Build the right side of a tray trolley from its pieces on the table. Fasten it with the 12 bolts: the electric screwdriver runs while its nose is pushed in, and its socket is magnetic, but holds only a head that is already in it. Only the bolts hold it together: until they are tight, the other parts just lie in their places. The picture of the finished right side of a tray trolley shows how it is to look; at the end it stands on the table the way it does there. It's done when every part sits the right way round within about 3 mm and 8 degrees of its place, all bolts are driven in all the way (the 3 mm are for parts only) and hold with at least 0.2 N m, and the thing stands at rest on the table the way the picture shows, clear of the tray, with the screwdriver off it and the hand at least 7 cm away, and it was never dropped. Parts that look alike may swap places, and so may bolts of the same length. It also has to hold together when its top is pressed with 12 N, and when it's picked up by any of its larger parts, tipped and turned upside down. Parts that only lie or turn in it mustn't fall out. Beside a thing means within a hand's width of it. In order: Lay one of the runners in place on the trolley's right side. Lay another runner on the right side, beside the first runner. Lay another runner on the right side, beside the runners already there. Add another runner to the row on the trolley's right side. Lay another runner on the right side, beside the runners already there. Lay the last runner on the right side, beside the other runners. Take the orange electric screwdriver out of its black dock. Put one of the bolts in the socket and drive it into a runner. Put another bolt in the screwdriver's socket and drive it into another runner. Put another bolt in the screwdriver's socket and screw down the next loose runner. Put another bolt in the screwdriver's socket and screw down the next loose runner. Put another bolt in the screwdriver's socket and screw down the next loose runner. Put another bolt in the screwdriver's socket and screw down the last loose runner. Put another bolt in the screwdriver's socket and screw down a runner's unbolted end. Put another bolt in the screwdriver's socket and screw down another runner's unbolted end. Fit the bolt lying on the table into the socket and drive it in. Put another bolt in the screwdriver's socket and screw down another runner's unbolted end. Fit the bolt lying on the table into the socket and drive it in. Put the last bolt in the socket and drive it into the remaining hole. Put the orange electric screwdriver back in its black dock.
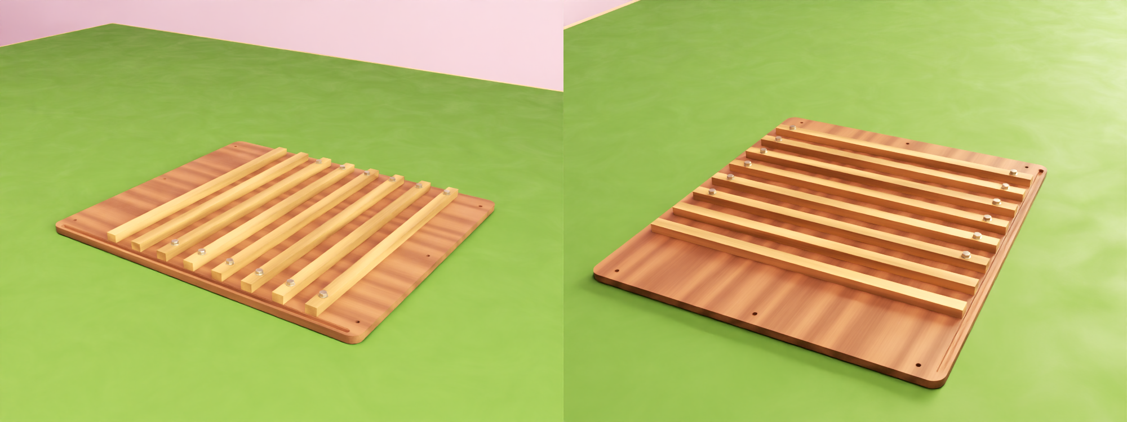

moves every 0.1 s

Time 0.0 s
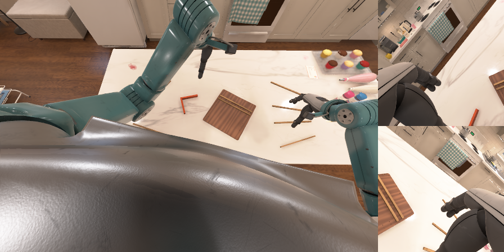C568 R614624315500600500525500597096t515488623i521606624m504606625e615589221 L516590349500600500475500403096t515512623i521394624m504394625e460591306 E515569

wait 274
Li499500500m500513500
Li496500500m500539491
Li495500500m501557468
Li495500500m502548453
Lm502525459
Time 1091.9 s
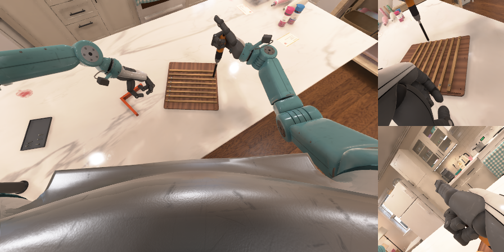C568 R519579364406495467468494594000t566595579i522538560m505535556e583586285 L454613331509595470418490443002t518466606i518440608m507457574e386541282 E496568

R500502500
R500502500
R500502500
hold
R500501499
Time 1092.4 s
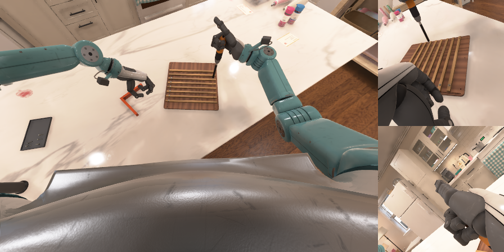C568 R519580364406494467468494594000t566595579i522538560m505535556e582586285 L454613331509595470418490443002t518466606i518440608m507457574e386541282 E496568

hold
R500500500
hold
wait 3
R500501500
R500503500
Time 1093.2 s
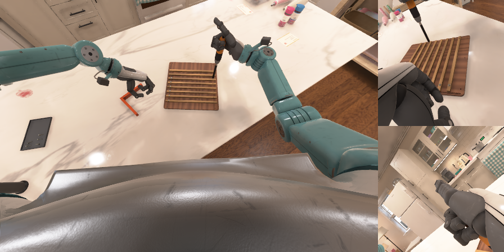C568 R519580363406494467468494594000t566595579i522538560m505535556e582587285 L454613331509595470418490443002t518466606i518440608m507457574e386541282 E496568

R500503500
R500502500
R500502500
R500503500
R500503499
R500504499
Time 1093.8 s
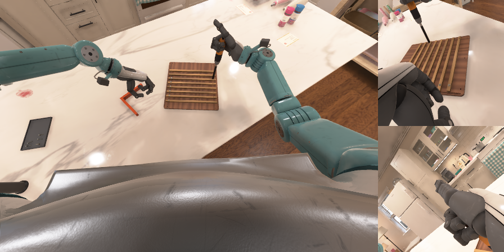C568 R517583363406495466467493594000t566595579i522538560m505535556e580588286 L453614330510595470419490443002t518466606i518440608m507457574e385542281 E496568

R500504500
hold
R500504500
hold
R500504500
hold
R500504500
hold
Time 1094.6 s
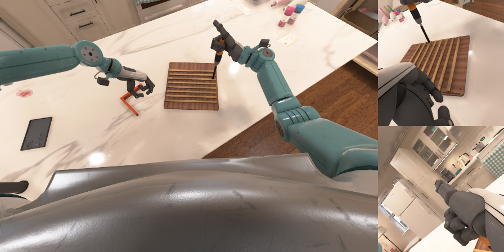C568 R517583363406496466467493594000t566595579i522538560m505535556e580588286 L453614330510595470419490443002t518466606i518440608m507457574e385542281 E496568

R500504500
hold
hold
R500504500
hold
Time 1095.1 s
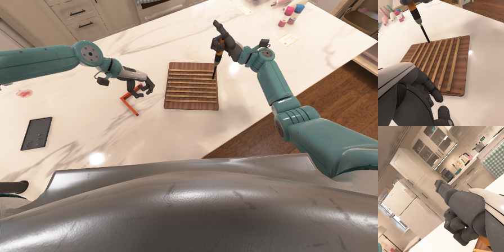C568 R517583363406496466467493594000t566595579i522538560m505535556e580588286 L453614330510595470419490443002t518466606i518440608m507457574e385542281 E496568

hold
R500504500
hold
R500504499
hold
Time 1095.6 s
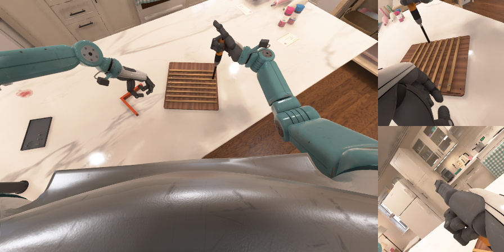C568 R517584363406496466467493594000t566595579i522538560m505535556e580588286 L453614330510595470419490443002t518466606i518440608m507457574e385542281 E496568

R500504500
hold
R500504500
hold
R500505500
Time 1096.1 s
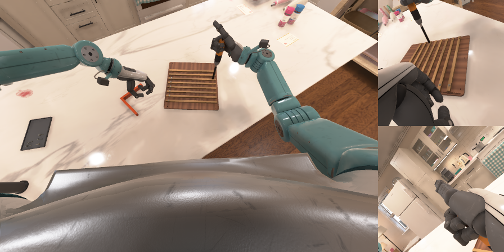C568 R517584363406496466467493594000t566595579i522538560m505535556e580588286 L453614330510595470419490443002t518466606i518440608m507457574e385542281 E496568

hold
hold
hold
hold
hold
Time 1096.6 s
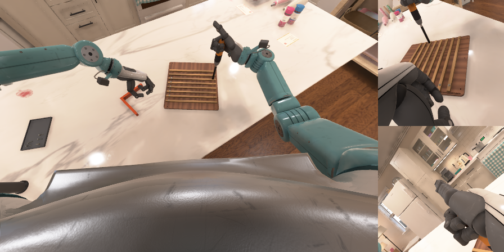C568 R517584364406496466467493594000t566595579i522538560m505535556e580588286 L453614330510595470419490443002t518466606i518440608m507457574e385542281 E496568

hold
R500504499
hold
hold
R500504500
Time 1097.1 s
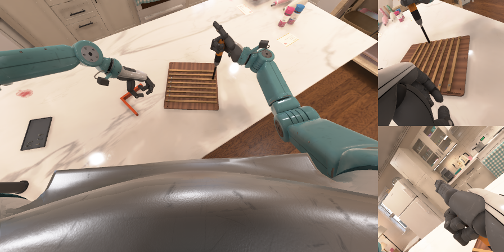C568 R517584363406496466467493594000t566595579i522538560m505535556e580588286 L453614330510595470419490443002t518466606i518440608m507457574e385542281 E496568

R500505500
hold
hold
hold
hold
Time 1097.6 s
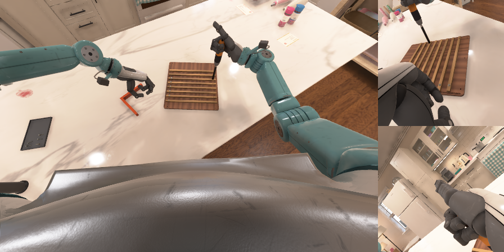C568 R517585363406496466467493594000t566595579i522538560m505535556e580588286 L453614330510595470419490443002t518466606i518440608m507457574e385542281 E496568

hold
hold
hold
hold
Re456514497
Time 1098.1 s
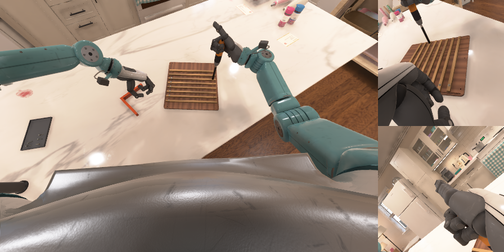C568 R517585363406496466467493594000t566595579i522538560m505535556e580588286 L453614330510595470419490443002t518466606i518440608m507457574e385542281 E496568

hold
hold
hold
hold
R500504500
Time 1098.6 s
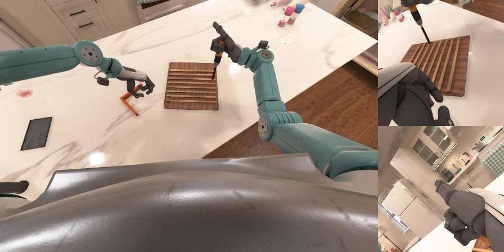C568 R517585363406496466466493594000t566594579i522537559m505535555e569591286 L453614330509595470419490443002t518466606i518440608m507457574e385542281 E496568

R500505500
hold
hold
hold
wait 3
R500505500
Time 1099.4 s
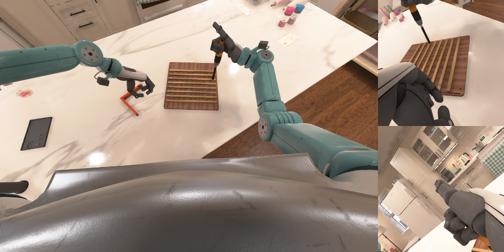C568 R517585363406496467467493594000t566594579i522538560m505535556e569591285 L453614330510595470419490443002t518466606i518440608m507457574e385542281 E496568

hold
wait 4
Re493502499
R501504500
R500502499
R503501496501500502500
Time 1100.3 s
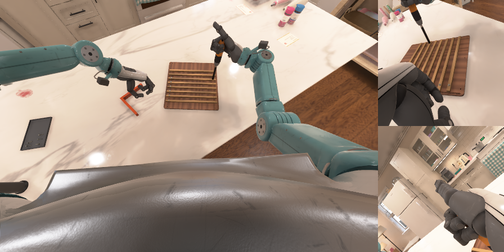C568 R517585363406496467467493594000t566594579i522538560m505535556e567592285 L453614330510595470419490443002t518466606i518440608m507457574e385542281 E496568

R507501490505500505500
R511502484508500507500e504509487
R514504479511500509500
R516506477513499510500e503509486
R515508478513499511500
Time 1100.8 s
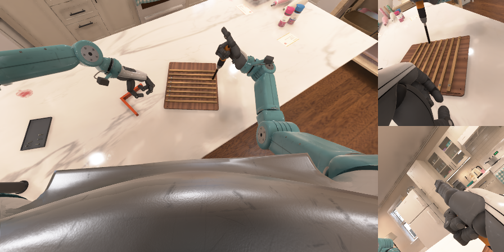C568 R523585354407491465469473591000t566594579i522538560m505535557e569596279 L453614330510595470419490442002t518466606i518440608m507457574e385542280 E496568

R515509480512500510500
R511508484509500507500
R508505489506499505500
R504500494
R502494497e507500497
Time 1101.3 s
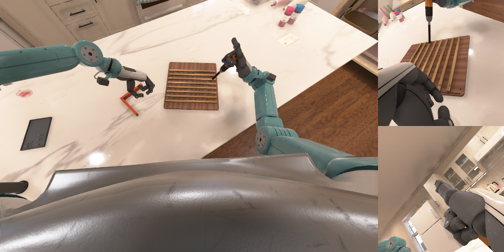C568 R528587347408486464473457586000t566594579i522538560m505535557e568598275 L453614330510595470419490442002t518466606i518440608m507457574e385542280 E496568

R502487497e512500496
R502482497e514500495
R500481498
R500484500e508500498
R500491500
